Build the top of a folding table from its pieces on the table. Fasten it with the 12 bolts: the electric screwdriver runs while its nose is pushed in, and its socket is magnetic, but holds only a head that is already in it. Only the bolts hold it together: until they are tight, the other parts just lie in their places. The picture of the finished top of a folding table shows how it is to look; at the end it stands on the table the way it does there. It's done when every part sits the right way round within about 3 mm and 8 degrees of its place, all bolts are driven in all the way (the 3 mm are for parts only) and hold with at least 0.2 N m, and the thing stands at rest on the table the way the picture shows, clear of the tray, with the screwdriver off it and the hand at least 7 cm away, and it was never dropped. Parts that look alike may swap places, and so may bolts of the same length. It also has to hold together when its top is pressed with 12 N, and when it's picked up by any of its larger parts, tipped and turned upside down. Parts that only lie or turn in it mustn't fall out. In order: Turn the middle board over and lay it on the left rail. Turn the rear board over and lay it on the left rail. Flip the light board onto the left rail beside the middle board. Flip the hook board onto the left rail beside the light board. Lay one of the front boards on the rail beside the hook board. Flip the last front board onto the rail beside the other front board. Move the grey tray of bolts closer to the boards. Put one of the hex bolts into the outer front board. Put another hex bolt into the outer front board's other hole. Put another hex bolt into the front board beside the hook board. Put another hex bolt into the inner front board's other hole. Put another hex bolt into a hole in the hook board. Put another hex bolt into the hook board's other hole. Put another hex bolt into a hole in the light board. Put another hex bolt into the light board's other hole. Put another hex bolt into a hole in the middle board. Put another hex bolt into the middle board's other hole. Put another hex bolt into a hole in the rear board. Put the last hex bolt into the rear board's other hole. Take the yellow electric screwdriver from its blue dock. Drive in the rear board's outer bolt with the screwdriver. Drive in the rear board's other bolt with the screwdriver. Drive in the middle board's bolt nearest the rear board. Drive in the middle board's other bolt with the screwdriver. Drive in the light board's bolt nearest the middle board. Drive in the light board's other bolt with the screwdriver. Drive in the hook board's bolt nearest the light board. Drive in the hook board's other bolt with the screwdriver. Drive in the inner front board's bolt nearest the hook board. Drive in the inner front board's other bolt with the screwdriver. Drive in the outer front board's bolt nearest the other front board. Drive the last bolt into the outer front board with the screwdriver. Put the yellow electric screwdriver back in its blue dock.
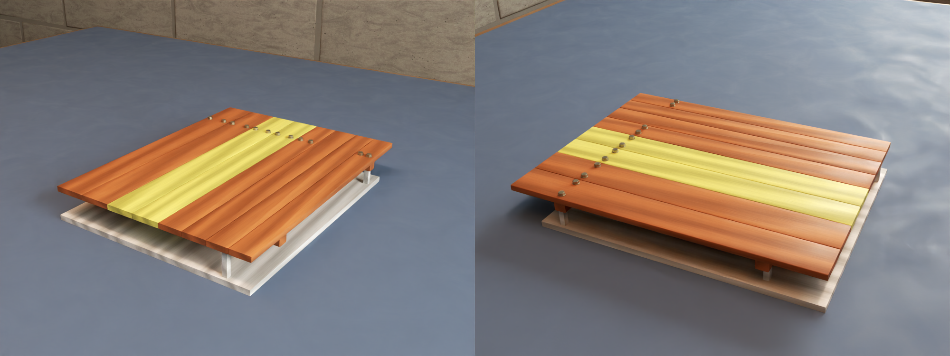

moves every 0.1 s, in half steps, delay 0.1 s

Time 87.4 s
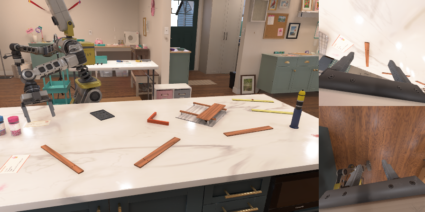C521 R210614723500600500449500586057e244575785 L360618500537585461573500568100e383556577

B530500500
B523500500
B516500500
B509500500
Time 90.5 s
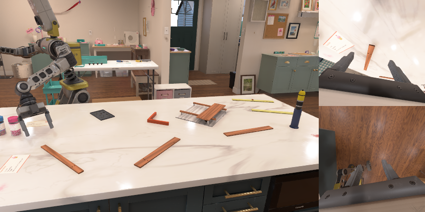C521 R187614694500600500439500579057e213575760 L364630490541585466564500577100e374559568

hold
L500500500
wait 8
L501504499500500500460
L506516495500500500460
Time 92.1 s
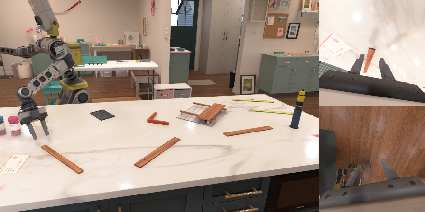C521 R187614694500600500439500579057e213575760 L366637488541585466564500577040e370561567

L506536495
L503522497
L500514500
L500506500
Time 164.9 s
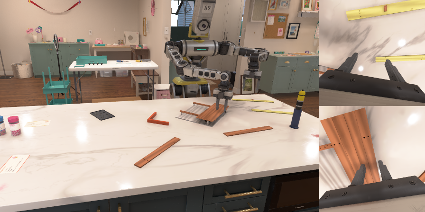C521 R600635589500600500584500446038e540577628 L663615639500600500590500456080e701563700

R468456510500522500500 L547506471500446500500
R451460517500534500500 L551506467500438500500
R429470523500548500500 L551504467500436500500
R415478525500556500500 L551504467500436500500
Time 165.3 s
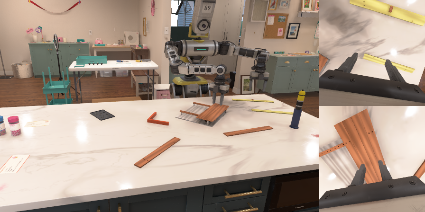C521 R590625592500600499568499427038e526576625 L674616632500600500600500502080e701563699

R408482526501562499500 L554504468499438499500
R409484528503564500500 L554504468499438499500
R409486530501564501500 L554504468500436500500
R409484530501562501500 L553506466500436500500
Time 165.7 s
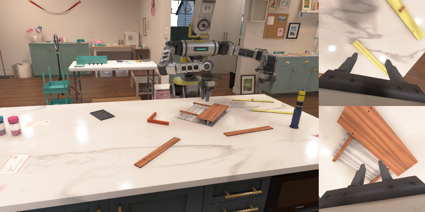C521 R573622597500600500534499406038e510578627 L684617625500600500590500543080e700564696

R408482529501562499500e409490528 L553506466499436499500
R408482529501564499500 L551504467499438499500
R409484528501564501500 L551506467499438499500
R414484524501562501500 L549508467500438500500
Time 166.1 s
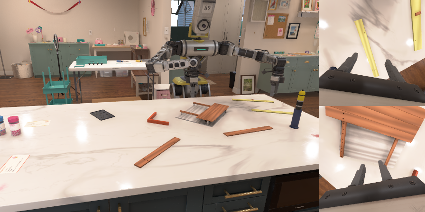C521 R553618604501600499487499401038e490577634 L696618618500600500561500580080e697565691

R422486521503554500500 L544506471500444500500
R435488521503544500500 L538502477500454497500
R454492514500532500500 L529502485500468497500
R473494508500520500500 L518504490500480500500
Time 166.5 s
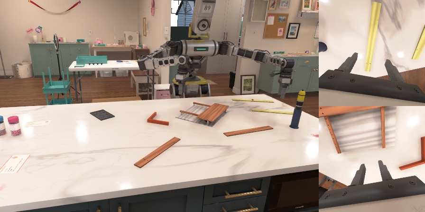C521 R537615608500600500452500413038e476574642 L705619612500600500526500597080e693565684

hold
R497500500501502501500 L501500499
hold
R500500500
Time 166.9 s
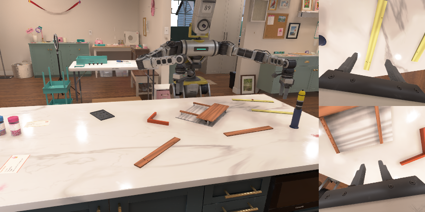C521 R535615609500600500446500416038e473573644 L706619611500600500520500598080e692565682

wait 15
L500502500500500500471
L500512500
L500528500
L501548499
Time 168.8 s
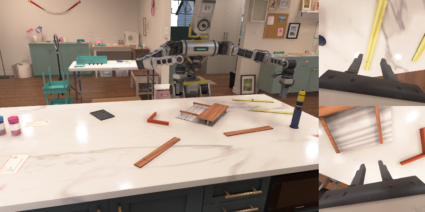C521 R535615609500600500446500416038e473573644 L706620611500600500520500598051e692565682

L501564499
L502576496
L503576497499500499500
L503566497
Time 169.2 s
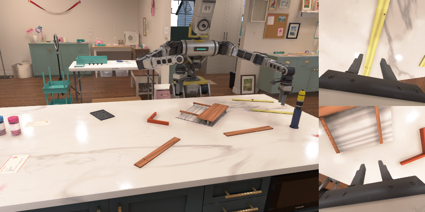C521 R535615609500600500446500416038e473573644 L707633611499600500520500598051e690570680

L503554500
L501540499
L501526499
L499516499
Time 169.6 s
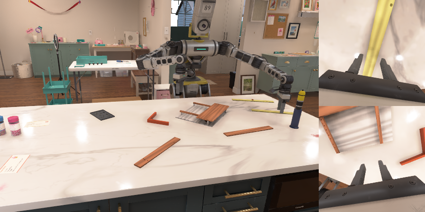C521 R535615609500600500446500416038e473573644 L707646611500600500520500598051e686575678

L500510500
L500506500
hold
hold
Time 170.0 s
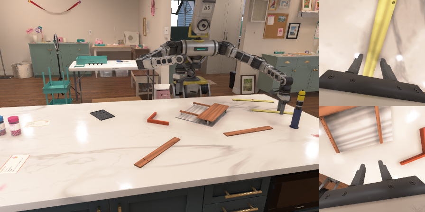C521 R535615609500600500446500416038e473573644 L707647611500600500520500598051e685576677

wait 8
L499504501500500500487
L499498501
L499496501500500500495
hold
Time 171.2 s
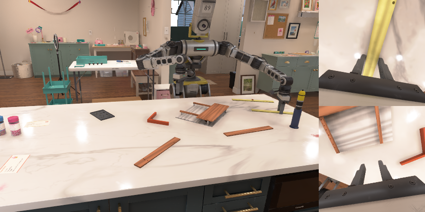C521 R535615609500600500446500416038e473573644 L707647611500600500520500598038e686576678

L501496499
L501498499
L500500500500500500495
hold
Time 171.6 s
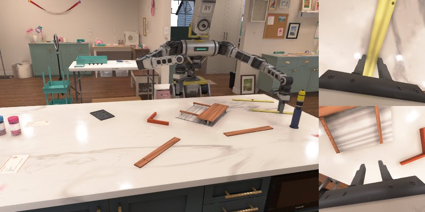C521 R535615609500600500446500416038e473573644 L707647611500600500520500598033e686575678

L500500500500500500490
L500500500500500500490
L500500500500500500490
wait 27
L500494500
L501486499
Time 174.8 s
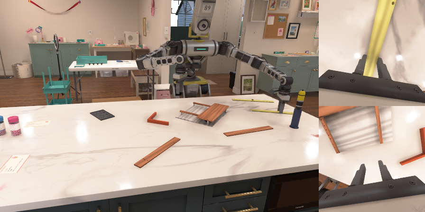C521 R535615609500600500446500416038e473573644 L707647611500600500520500598031e686575678

L503472500
L501456499
L497442500499500501500
L494434503500500503500
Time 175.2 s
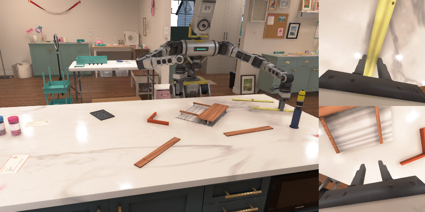C521 R535615609500600500446500416038e473573644 L707641611500600500520500598031e688573679

L483430502498506510500
L467432500496512517500
L445438498491520526500
L425446500487528536500
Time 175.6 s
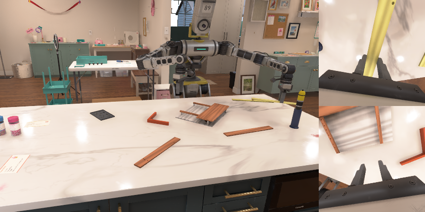C521 R535615609500600500446500416038e473573644 L703626611494600498524503597031e692568682

L414448500482532543500
L407448498479532546500
L405446496475532547500
L404444498471532545500e507508520
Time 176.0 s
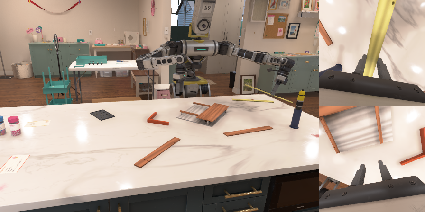C521 R535615609500600500446500416038e473573644 L683613611460591490543528586031e695569688

L404444498468530545500
L404444500465530545500
L405442502464526543500
L408438502461522543500
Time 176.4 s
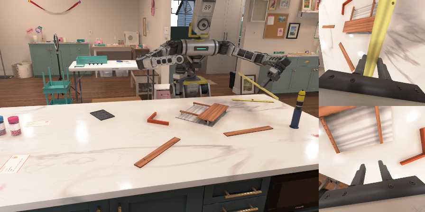C521 R535615609500600500446500416038e473572644 L665602610433573483546558568031e696571691

L408438502458520543500
L409440501458518543500
L412438501457516542500
L412436501455512540500
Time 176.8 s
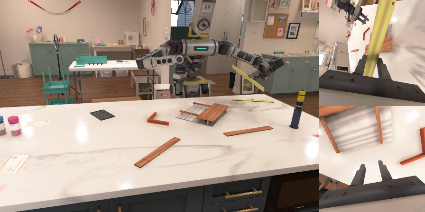C521 R535615609500600500446500416038e473572644 L643587611410538477529589535031e694580695

L422444503458508537500
L435454505464504532500
L452466503473502524500
L467478502482500516500
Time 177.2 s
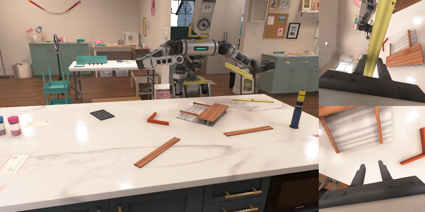C521 R535615609500600500446500416038e473572644 L627576612403507476505600506031e689589695

L483488502490500509500
hold
hold
hold
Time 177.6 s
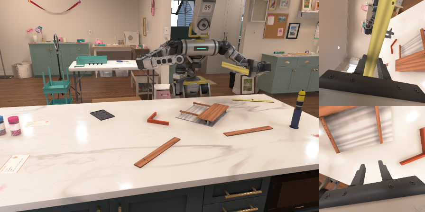C521 R535615609500600500446500416038e473572644 L624574612403500476500600500031e688591695

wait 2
R503500500 L501500501 B497500505
R513500496500496500500 L511500506500498500500 B490500519
R532498490500492500500 L530500516500492500500 B481499536
R549498488500488500500 L548498527500488500500 B473499551
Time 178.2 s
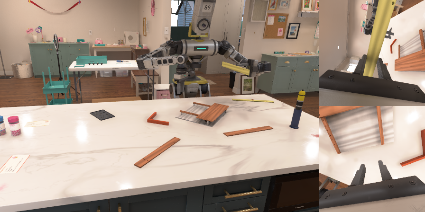C521 R540615609500600500451500413038e479573641 L628574617404500471500600500031e689591708

R551500491499488501500 L545498529500488500500 B470499557
R537500496497492500500 L530498521500492500500 B472499553
R510500499499498499500 L507500505 B478499541
R477502499501504499500 L481500485500504500500 B488499524
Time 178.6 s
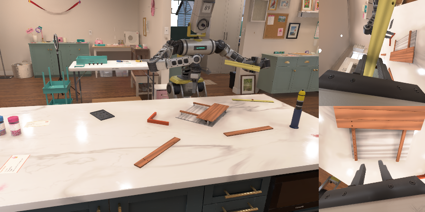C521 R564614617500600499472500404038e496575636 L648574645414500449500600500031e688590745

R453502499500510500500 L462500467500510500500 B500500507
R445502498500514500500 L458502460500514500500 B514500499
R457500501501510499500 L468502470500512500500 B522500498
R479502500501506499500 L485502484 B520500500
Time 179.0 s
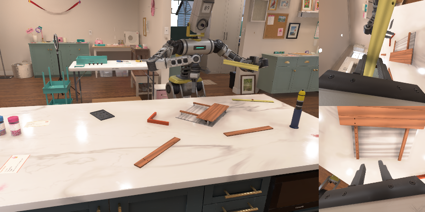C521 R559615617500600499468499405038e491573637 L644574642412500453500600500031e687591737

R493500501 B509500503
R505498503499498501500 L504498507500498500500 B498500514
R524498503499494501500 L517498519500494500500 B492500529
R543498499500490500500 L531500529500490500500 B490500539
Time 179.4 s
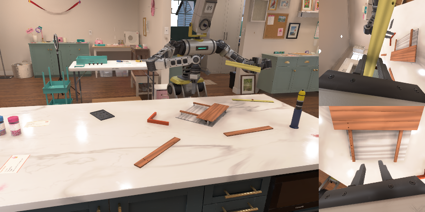C521 R562615612500600500470500405038e496573630 L647574638412500452500600500031e688591738

R538498498500490500500 L531500526500492500500 B491500535
R508500500500498500500 L507500507500498500500 B495500520
R473502497500506500500 L480500480500506500500
R459502496500510500500 L468500467500510500500
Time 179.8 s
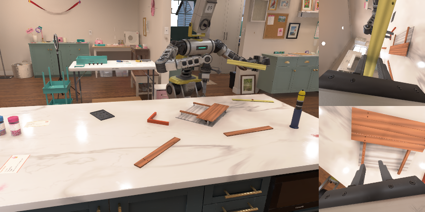C521 R575614615500600500481500402038e504574627 L657574651419500442500600500031e687591751

R466500498500508500500 L474500475500508500500
R482500500 L488500489
hold
R500500500
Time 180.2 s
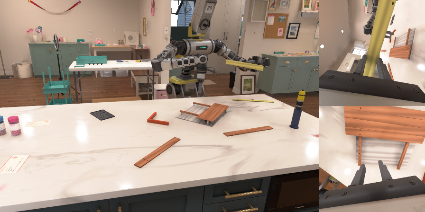C521 R569615615500600500477500403038e499572629 L652574646416500446500600500031e686591745

L500500500
hold
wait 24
R501500501501500499535
R507496505503500495500 L493500501495500497500
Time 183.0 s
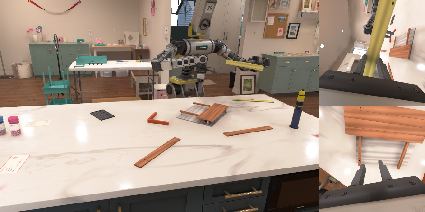C521 R569615615500600500477500403038e499572629 L652574646416500446500600500031e686591745

R514488509506500489500 L484500501489500494500
R527480518514500480500 L470500503481500488500
R541474528522500467500 L459500505473500482500
R552464537526500458500 L444502507463500477500
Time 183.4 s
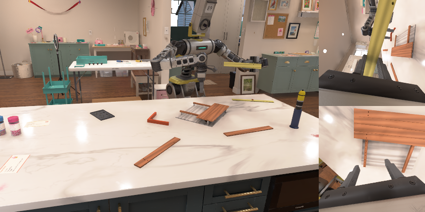C521 R574612618512599507477510403073e499572629 L647574647416500446507599489031e685592746

R560454540530498452500 L437502508458500474500
R564450542532498449500 L432502508455500471500
R563448540534500448500 L430502506455500471500
R563446540534500448500 L437502505462502475500
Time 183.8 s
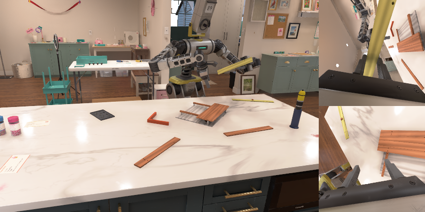C521 R588600627549581531489541410073e495575632 L632575649416500446529585455031e681599747

R562444539534500448500 L452500506469502480500
R562444539534500448500 L469500504478500485500
R562444539534500448500 L480500502486500491500
R559444539531500448500 L490500501
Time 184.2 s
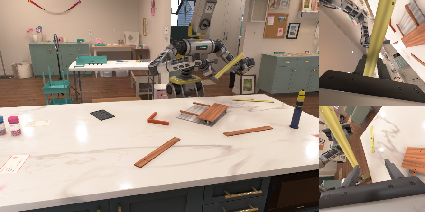C521 R600590635572552546506561421073e495580634 L624575649416500446537572442031e679601746

R556444536530500449500
R548450532529500455500 L500500500500500500500
R540458526525500462500
R529470517516500473500
